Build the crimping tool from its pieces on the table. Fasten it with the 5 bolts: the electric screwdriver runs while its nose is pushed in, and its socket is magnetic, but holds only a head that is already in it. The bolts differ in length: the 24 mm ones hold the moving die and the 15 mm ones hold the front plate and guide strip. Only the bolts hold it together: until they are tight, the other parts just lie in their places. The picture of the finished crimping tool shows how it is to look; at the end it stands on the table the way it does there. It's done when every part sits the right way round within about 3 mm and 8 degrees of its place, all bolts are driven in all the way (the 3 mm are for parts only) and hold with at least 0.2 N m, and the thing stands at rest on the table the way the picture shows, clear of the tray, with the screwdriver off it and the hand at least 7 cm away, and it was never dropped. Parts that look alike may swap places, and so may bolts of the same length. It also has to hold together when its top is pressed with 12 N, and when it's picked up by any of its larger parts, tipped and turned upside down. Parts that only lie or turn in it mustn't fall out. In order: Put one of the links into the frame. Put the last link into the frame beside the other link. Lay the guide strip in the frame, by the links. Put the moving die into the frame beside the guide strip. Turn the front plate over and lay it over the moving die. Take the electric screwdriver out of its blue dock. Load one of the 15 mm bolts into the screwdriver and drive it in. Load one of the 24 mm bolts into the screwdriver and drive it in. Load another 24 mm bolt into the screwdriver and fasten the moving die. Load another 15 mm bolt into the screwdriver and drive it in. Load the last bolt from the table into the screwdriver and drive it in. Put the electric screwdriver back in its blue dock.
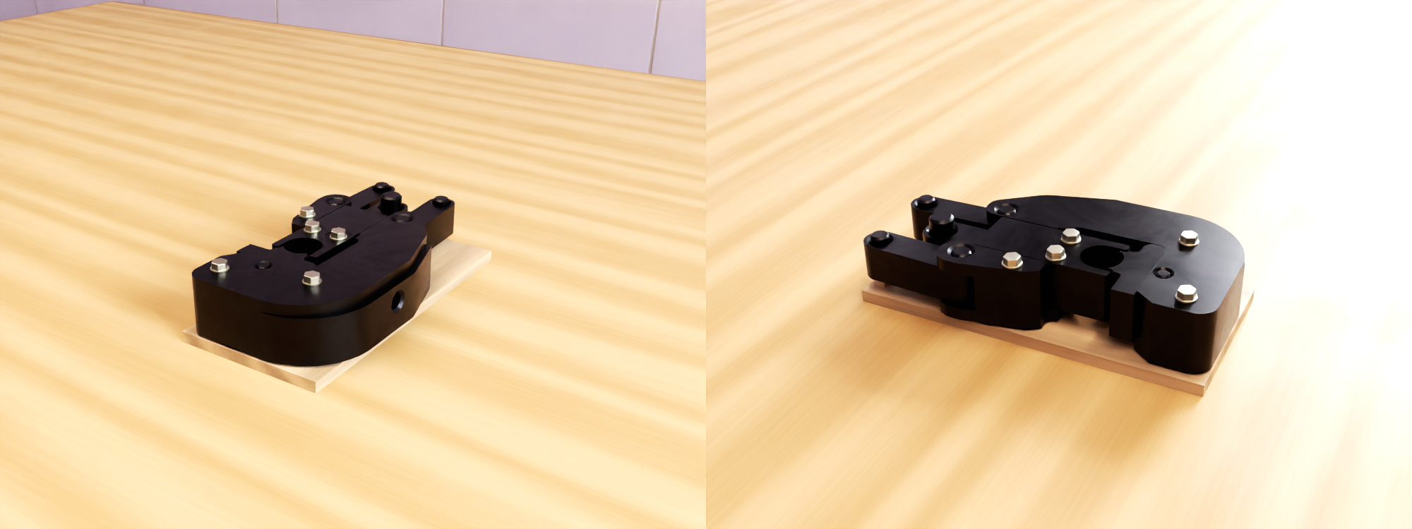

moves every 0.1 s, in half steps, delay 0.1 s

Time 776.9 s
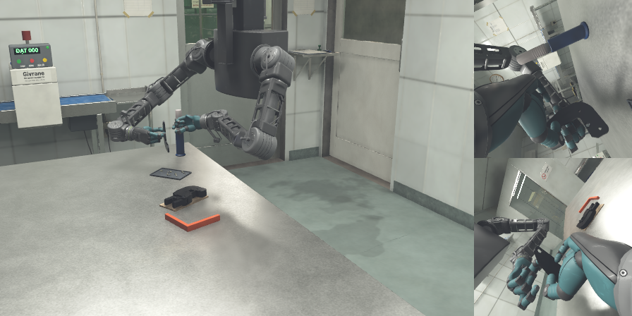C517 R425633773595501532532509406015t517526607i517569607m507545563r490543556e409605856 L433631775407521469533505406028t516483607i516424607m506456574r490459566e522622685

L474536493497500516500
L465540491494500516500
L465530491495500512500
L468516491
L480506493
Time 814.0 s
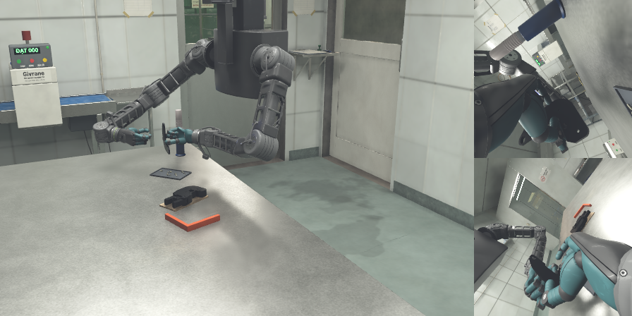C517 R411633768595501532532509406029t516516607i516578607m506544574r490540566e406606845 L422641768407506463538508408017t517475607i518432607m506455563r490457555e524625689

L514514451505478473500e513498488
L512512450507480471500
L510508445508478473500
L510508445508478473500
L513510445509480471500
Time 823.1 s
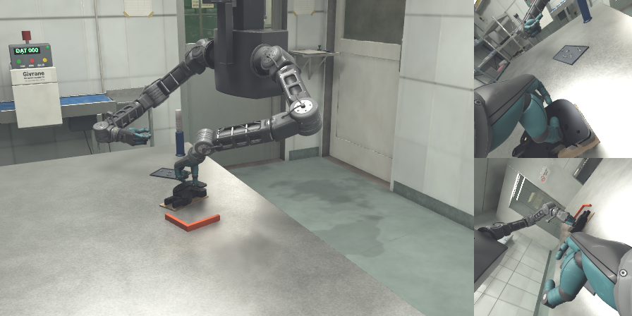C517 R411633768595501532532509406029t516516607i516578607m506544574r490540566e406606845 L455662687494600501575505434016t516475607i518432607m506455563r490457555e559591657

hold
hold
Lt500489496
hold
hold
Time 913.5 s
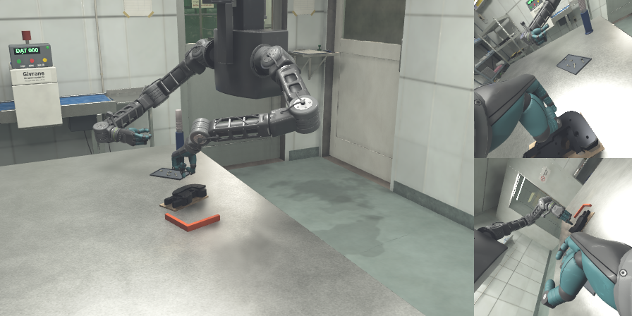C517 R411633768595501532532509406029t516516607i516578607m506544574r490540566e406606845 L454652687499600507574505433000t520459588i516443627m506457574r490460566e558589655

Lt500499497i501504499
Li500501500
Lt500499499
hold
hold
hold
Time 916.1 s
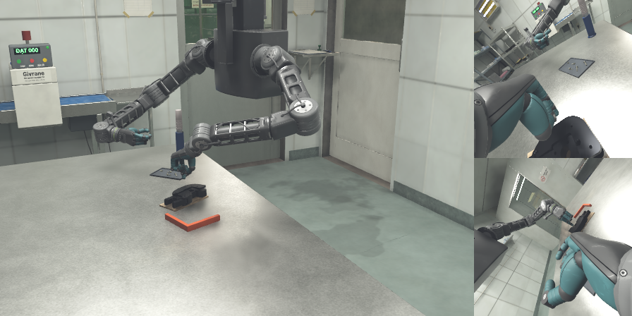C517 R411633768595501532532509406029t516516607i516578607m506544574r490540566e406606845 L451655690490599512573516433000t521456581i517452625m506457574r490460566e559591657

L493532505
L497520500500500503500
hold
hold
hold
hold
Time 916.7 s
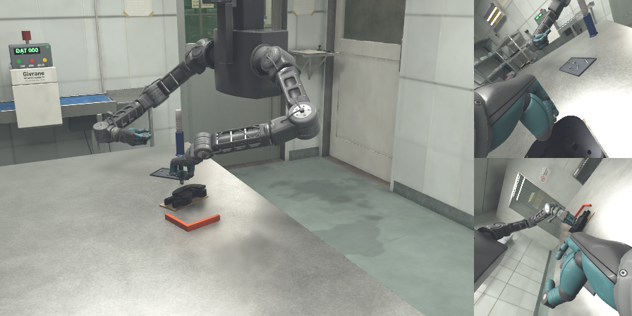C517 R411633768595501532532509406029t516516607i516578607m506544574r490540566e406606845 L450660692485598514572521434000t521456581i517452625m506457574r490460566e558595659

hold
hold
L500506500
L500510500
L502512501
L503510500
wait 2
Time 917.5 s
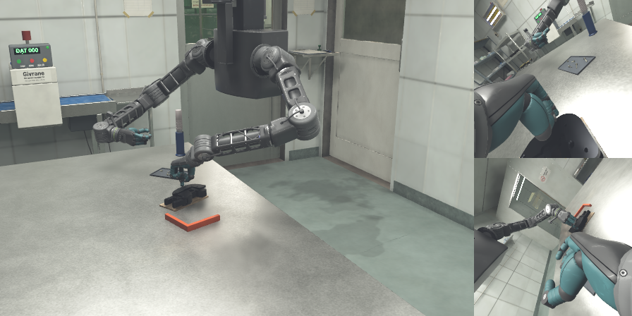C517 R411633768595501532532509406029t516516607i516578607m506544574r490540566e406606845 L450662692485598514572521434000t521456581i517452625m506457574r490460566e558596659

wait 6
L501500498
L503500497
L504502495
hold
L503500497
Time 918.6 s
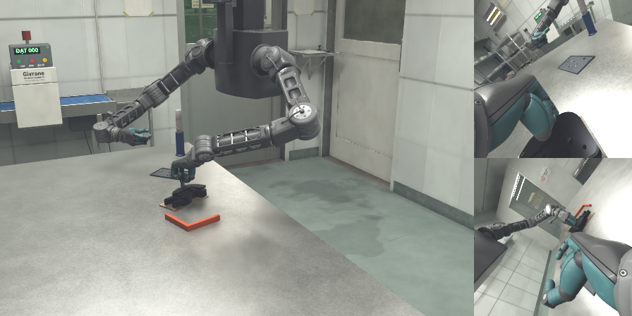C517 R411633768595501532532509406029t516516607i516578607m506544574r490540566e406606845 L451662691485598514572521434000t521456581i517452625m506457574r490460566e559596659

L503498497
L504500495
L504500495
L504502495
Li500502499
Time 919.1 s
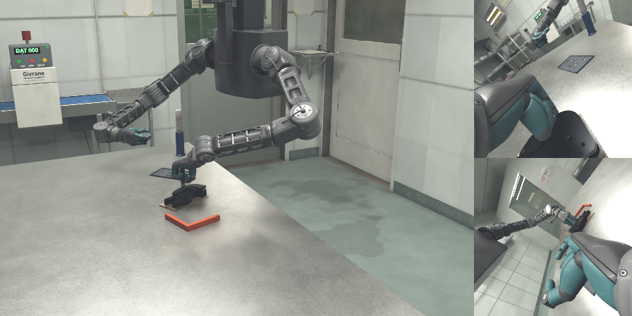C517 R411633768595501532532509406029t516516607i516578607m506544574r490540566e406606845 L451662690485598514572521434000t521456581i517451625m506457574r490460566e560595659

hold
Li500501500
Li500501500
hold
Li500501500
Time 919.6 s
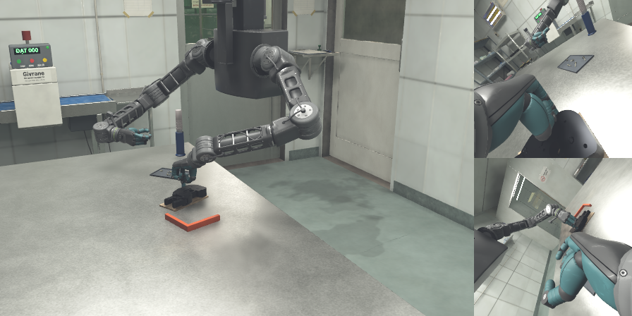C517 R411633768595501532532509406029t516516607i516578607m506544574r490540566e406606845 L452663690485598514572521434000t521455581i517451625m506456574r490460566e560595659

L500498500
L499486502i500501500e498490493
L496472502
L496454502
L498446506
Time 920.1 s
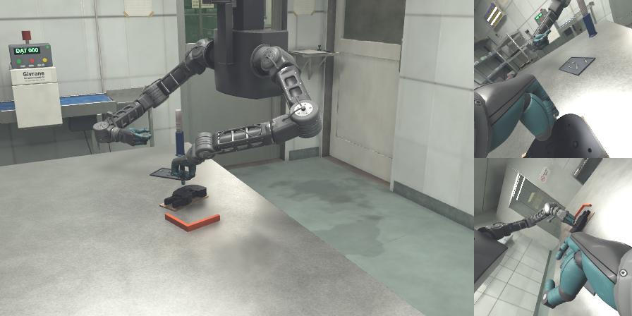C517 R411633768595501532532509406029t516516607i516578607m506544574r490540566e406606845 L451658690485598514572520434000t521455581i517453624m506456574r490460566e560594658

L500452503
L500466500
L498482499
hold
hold
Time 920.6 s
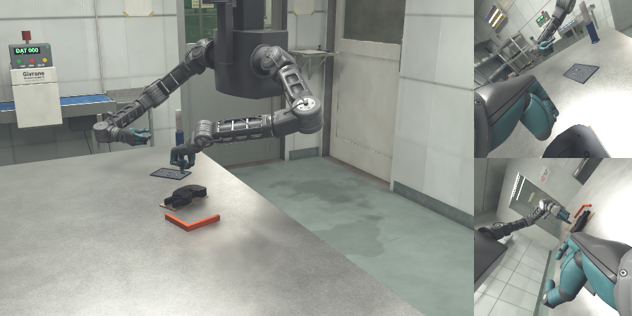C517 R411633768595501532532509406029t516516607i516578607m506544574r490540566e406606845 L451649691485598514572520434000t521455581i517453624m506456574r490460566e561590656

hold
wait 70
R500496500 L500494500
R500486500e497482500 L500486500e498482499
R500474500e497470500 L500474500e498470499
R498464499e500462500 L500464500e500462500
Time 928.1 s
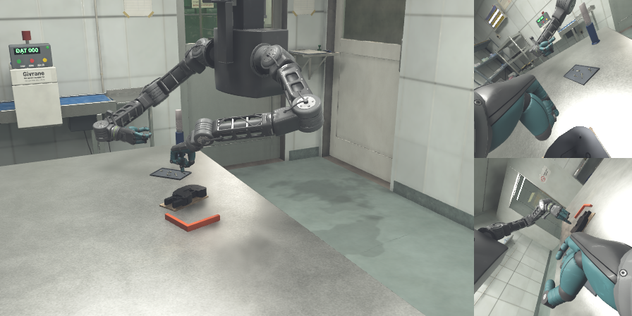C517 R411629768595501532532509406029t516516607i516578607m506544574r490540566e405602845 L451646691485598514572520434000t521455581i517453624m506456574r490460566e561586656

R500458500e501456498 L500456500e500456500
R502448501e501446498 L500448500e499446502
R500440500e501438498 L500442500e499440502
R500434500e503432497 L499434502e500434503
R500432500e505424494 L500430500e500428506
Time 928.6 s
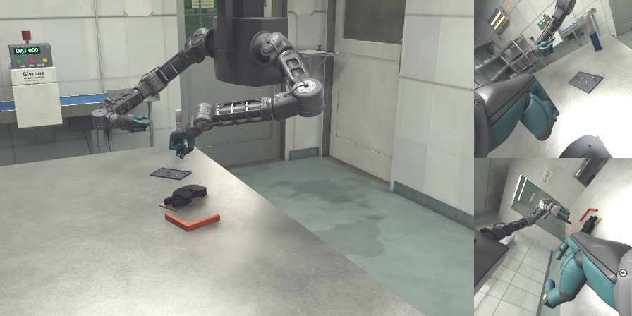C517 R411616768595501533532509406029t516516607i516578607m506544574r490540566e405592846 L451633691485598514572521434000t521455581i517453624m506456574r490460566e561575655

R500430500e511420491 L500430500e499424510
R500428500e516418488 L500430500e499422513
R499430502e520416483 L500430500e498422517
R502434501e526416480 L498434499e499424520
R502438501e528418477 L500440500e497430524
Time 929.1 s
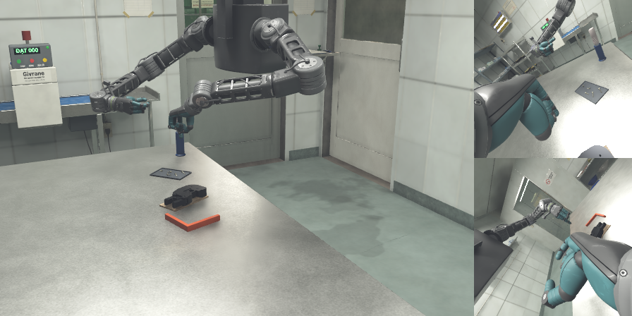C517 R411597768594501533533509406029t516516607i516578607m506544574r490540566e402574848 L451613691485598514572521434000t521455581i517453624m506456574r490460566e561557653

R502446501e534422474 L499446502e499436528
R499454502e535430472 L500454500e499442528
R500462500e538440472 L500464500e499450531
R502472501e538450472 L500474500e499462531
R502484501e535462472 L500484500e499474528
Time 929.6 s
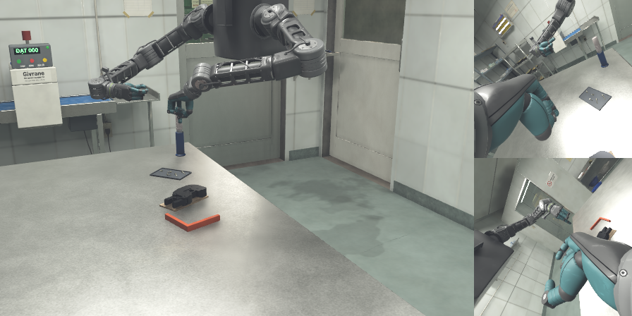C517 R411583768594501533533509406029t516516607i516578607m506544574r490540566e402559848 L451600691485598514572521434000t521455581i517453624m506456574r490460566e561541653

Re531474477 Le499484526
Re524482481 Le499490520
Re516488488
hold
hold
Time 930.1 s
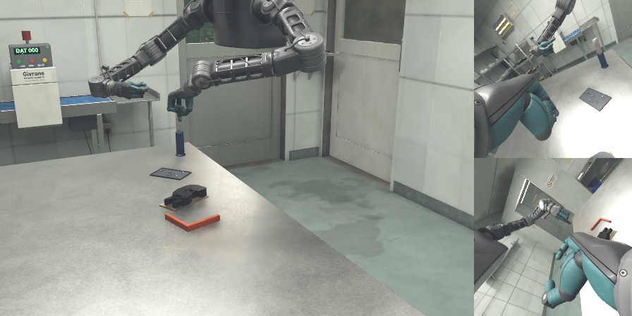C517 R411583768595501532532509406029t516516607i516578607m506544574r490540566e405556845 L451599691485598514572521434000t521455581i517453624m506456574r490460566e560539656

hold
hold
R500498500
B496501493
B489503479
B480505463
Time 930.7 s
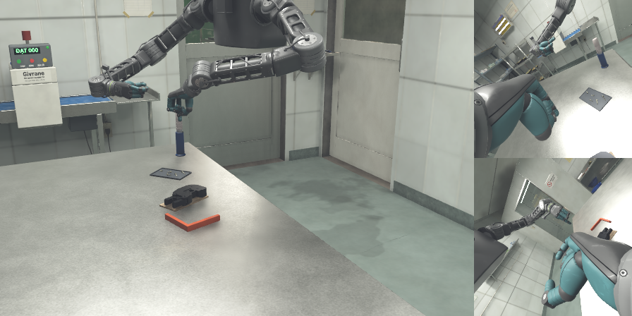C517 R411583769595501532531509405029t516516607i516578607m506544574r490540566e406556846 L450599691485598514572521433000t521455581i517453624m506456574r490460566e560539655

B471505449
B465505438
B463504433
B463502433
B465501438
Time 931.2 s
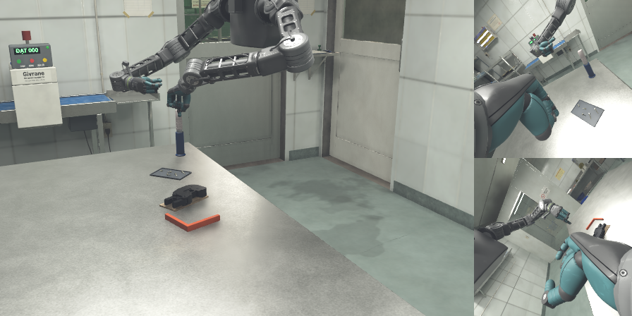C517 R425583796599501512512509401029t516516607i516578607m506544574r490540566e435555872 L448599712488598517557520420000t521455581i517453624m506456574r490460566e548539655

B471499448
B479497461
B488498477
hold
hold
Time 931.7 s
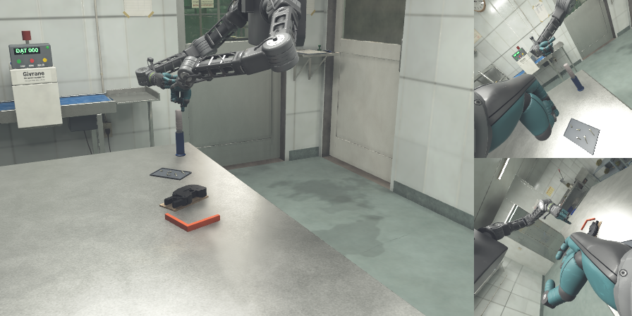C517 R441583820600501494494510401029t516516607i516578607m506544574r490540566e464555893 L449599734491598519542520412000t521455581i517453624m506456574r490460566e537539659

hold
L500500503
hold
hold
hold
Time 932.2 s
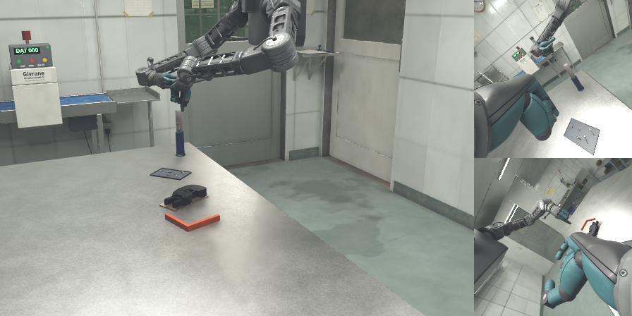C517 R440583820600501495495509401029t516516607i516578607m506544574r490540566e463555893 L449599733491598518542520412000t521455581i517453624m506456574r490460566e537539659

hold
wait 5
L500502500
L500506500
R500498500e500508506 L500510500
L500514500
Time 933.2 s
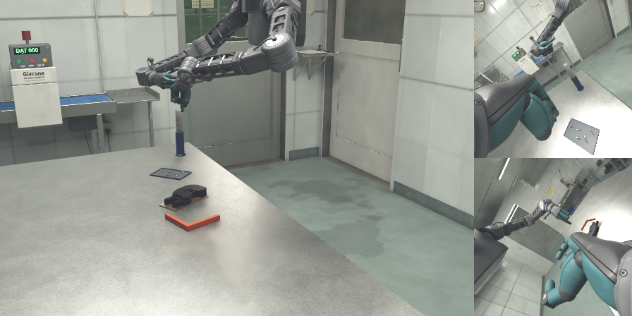C517 R440583820600501495495509401029t516516607i516578607m506544574r490540566e464555893 L449600733491598519542521412000t521455581i517453624m506456574r490460566e537539659

Re501514508 L500518500e500520500
Re499516510 L500522500
Re501520511 L500526500
Re501520511 L500528500e500528500
Re499524513 L500532500e500532500
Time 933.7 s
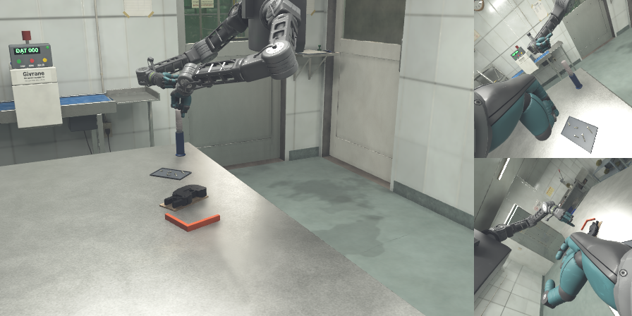C517 R440583820600501495495509401029t516516607i516578607m506544574r490540566e464560895 L449606733491598519542521412000t521455581i517453624m506456574r490460566e537545659

Re499526513 L500536500e500536500
Re499526513 L500538500e500538500
Re498528511 L500540500e500540500
Re498530511 L500542500e500542500
Re498530511 L500542500e500544500
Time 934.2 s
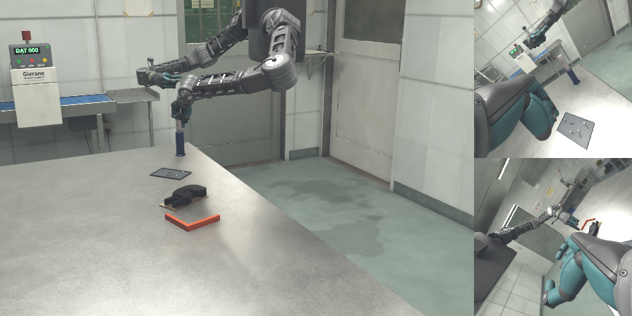C517 R440583820600501495495509401029t516516607i516578607m506544574r490540566e463567898 L449617733491598519542521412000t521455581i517453624m506456574r490460566e537555659

Re498530511 L500542500e500544500
Re498532509 L500544500e500544500
Re498532509 L500544500e500544500
Re498530509 L500544500e500546500
Re496530507 L500544500e500544500
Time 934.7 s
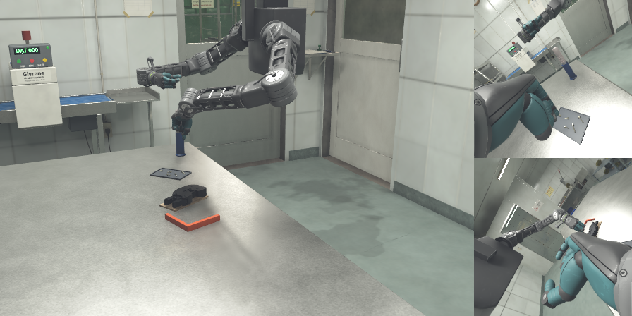C517 R440583820600501495495509401029t516516607i516578607m506544574r490540566e463575901 L449629733491598519542521412000t521455581i517453624m506456574r490460566e537567659

Re496530507 L500542500e500542500
Re498528506 L500540500e500540500
Re496528505 L500538500e500538500
Re496526505 L500536500e500536500
Re497524503 L500532500e500532500
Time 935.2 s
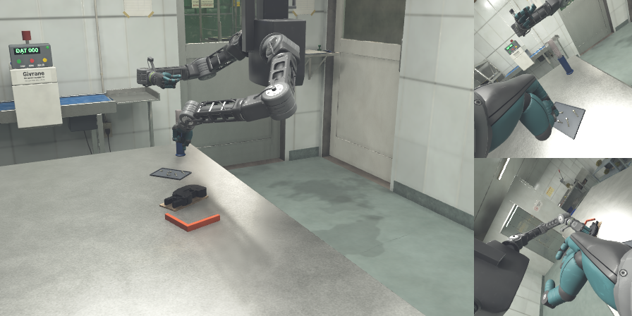C517 R440583820600501495495509401029t516516607i516578607m506544574r490540566e462584903 L449641733491598519542521412000t521455581i517453624m506456574r490460566e537581659

Re497520503 L500528500e500528500
R500502500e497518503 L500526500
L500522500
Re499514502 L500518500e500518500
L500516500
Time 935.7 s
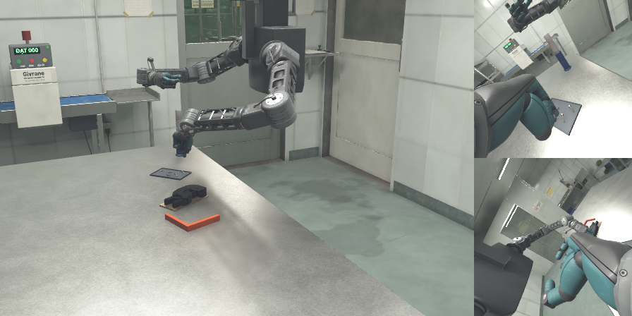C517 R440583820600501495495509401029t516516607i516578607m506544574r490540566e461588904 L449647733491598519542521412000t521455581i517453624m506456574r490460566e537586659

R500502500 L502512501
L500504500
hold
hold
hold
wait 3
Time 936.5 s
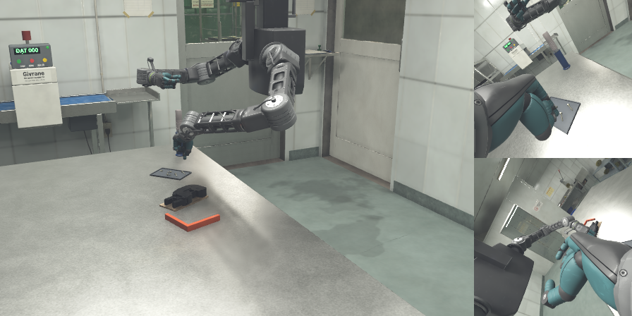C517 R440583820600501495495509401029t516516607i516578607m506544574r490540566e461589904 L449649733491598519542521412000t521455581i517453624m506456574r490460566e537588660

hold
Lt502499501i500498501m500500501
Lt512490507i500490500m499497508r500500503
Lt526476510i501478493m499488522r499496514
Lt534464506i504475484m499474530r498483527
Lt531460493i505476482m500465526r497470531
Lt518472488i503486489m500472514r498471522
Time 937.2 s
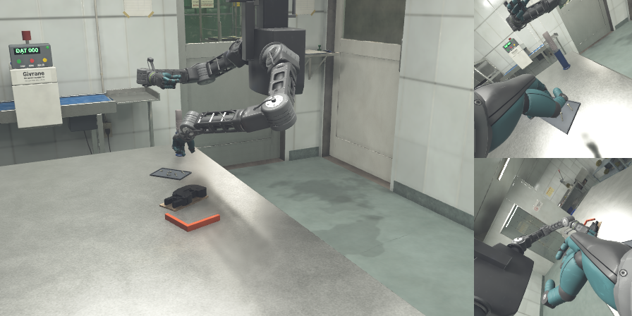C517 R440583820600501495495509401029t516516607i516578607m506544574r490540566e461589904 L449649733491598518542520412000t559420591i521427610m505432606r488445593e537588660

Lt506485489i502493495m500485505r499482511
Lt500494494i501497498m500494502r500488505
Lt499498500
Lt499499500
hold
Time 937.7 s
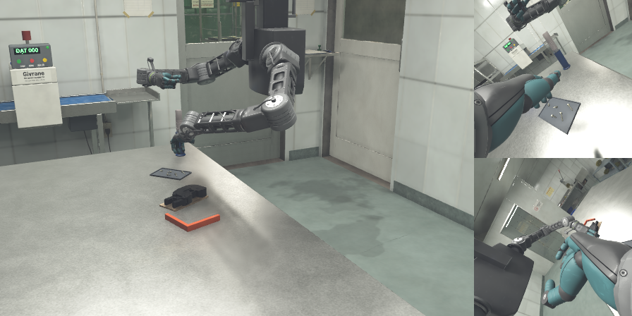C517 R440583820600501495495509401029t516516607i516578607m506544574r490540566e461589904 L449649733491598519542521412000t565405580i523420605m505416611r487422605e537588660

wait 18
L499500502
R500496500 L495496512505498494500
R498490499 L490492526509498487500
R498488499 L484488542511496481500
R498486499 L481486555517496475500
R500484500 L480484559519496472500
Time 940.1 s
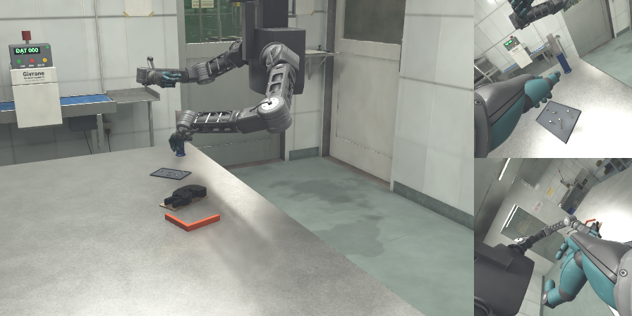C517 R440581819600501495495509401029t516516607i516578607m506544574r490540566e461589904 L447647738499597524546522414000t564405580i523420605m505416611r487422605e533591662

R500480500 L480482559519494472500
R500478500 L477484560519494472500
R498474499 L477486560521494473500
R500470500 L476482561522494472500
R500468500 L476480564521494470500e450516536
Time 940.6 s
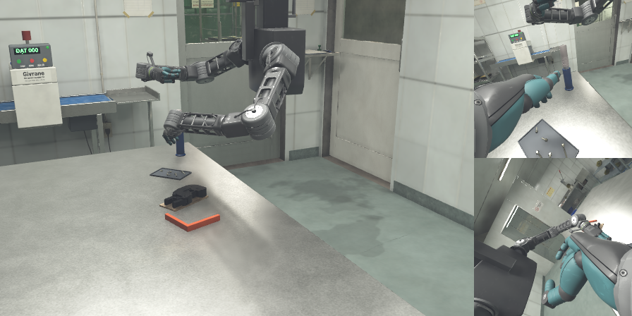C517 R439576819600501495495510401029t516516607i516578607m506544574r490540566e460588904 L442643756523588542556523420000t564405580i523420605m505416611r487422605e520599670

R500468500 L479480564519496472500
R500466497 L480482559519496472500
R501466498 L480486559519494472500
R500466500 L477486560519494472500
R500466500 L477486560519494472500
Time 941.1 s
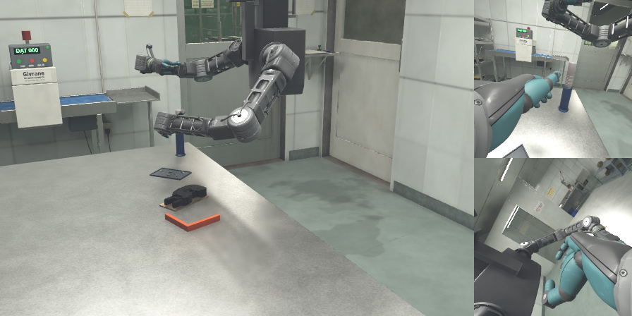C517 R440567819600501495495509401029t516516607i516578607m506544574r490540566e458585903 L437637773543569558566520427000t564405580i523420605m505416611r487422605e508604681

R500466500 L478484558519494472500
R500468503 L481486558519494472500
R500470503 L480488559521494470500e475516547
R502474501e495486503 L483488562522494472500
R502476501 L483484562521494473500
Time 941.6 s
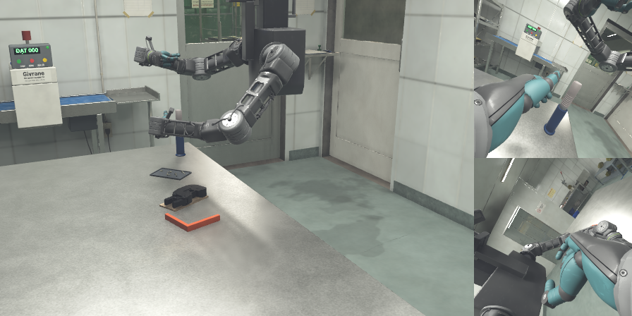C517 R439558819600501495495509401029t516516607i516578607m506544574r490540566e457583903 L432632790556542571574513434000t564405580i523420605m505416611r487422605e500609695

R502480501 L483486562519494472500
R500482503 L483488562519494472500
R500484503 L483488562519494472500
R500486500 L483488559517494475500
R500490500 L486490543513496479500e488502538
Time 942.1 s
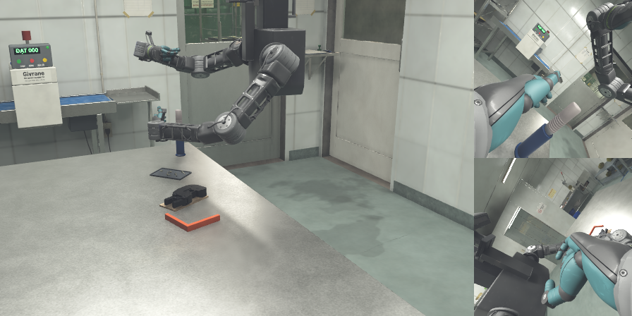C517 R440552820600501495495509401029t516516607i516578607m506544574r490540566e456581903 L428627807559512580580505440000t564405580i523420605m505416611r487422605e495614710

R500492500 L492492527509496487500
L495496512
L499500504501500498500
hold
hold
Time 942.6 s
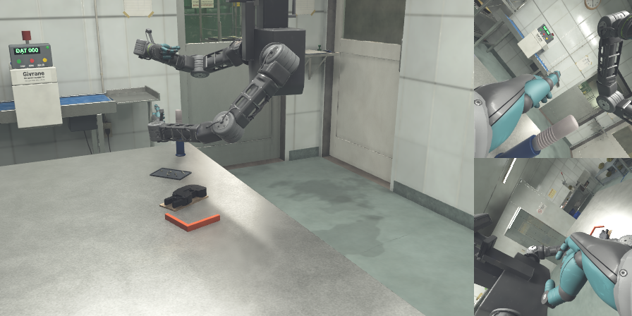C517 R440550820600501495494509401029t516516607i516578607m506544574r490540566e456580903 L425625815558500581581500442000t564405580i523420605m505416611r487422605e494614716

hold
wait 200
L503500503
L518502513
L536504529
R500500500 L555504543
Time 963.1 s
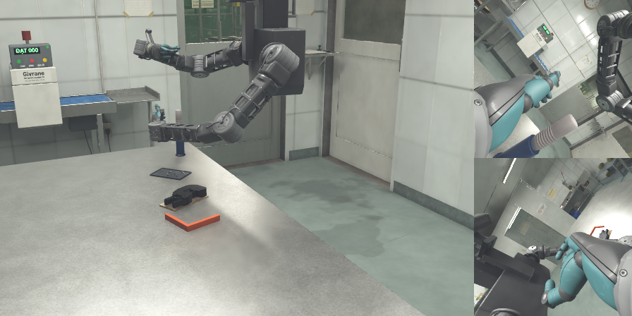C517 R440550820600501495494509401029t516516607i516578607m506544574r490540566e456580903 L427625816558500581581500442000t564405580i523420605m505416611r487422605e494615716

L564504551
L560502544e525516493
L548500534
L537498522
L531500514
